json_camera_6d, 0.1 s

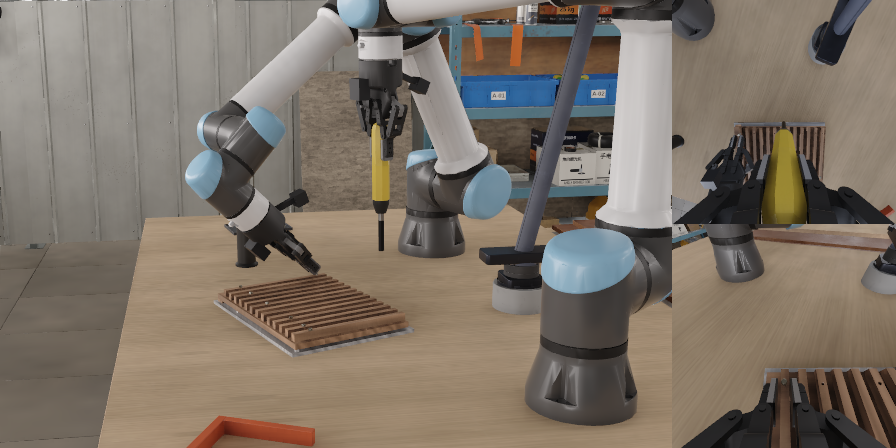R -56 72 1787, 62 59 52, 50 21 -84, 13. L 80 -138 1649, 2 97 24, 49 19 -85, 29. Camera 539, 0 -97 -23
{"right": {"position": [-0.056, 0.072, 1.787], "rotation": [0.605, -0.780, 0.159, 0.497, 0.214, -0.841], "gripper": 0.013}, "left": {"position": [0.080, -0.138, 1.649], "rotation": [0.869, -0.137, 0.476, 0.495, 0.194, -0.847], "gripper": 0.029}}

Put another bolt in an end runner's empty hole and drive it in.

{"right": {"position": [-0.056, 0.072, 1.787], "rotation": [0.605, -0.780, 0.159, 0.497, 0.214, -0.841], "gripper": 0.017}, "left": {"position": [0.080, -0.139, 1.648], "rotation": [0.869, -0.137, 0.476, 0.495, 0.194, -0.847], "gripper": 0.019}}
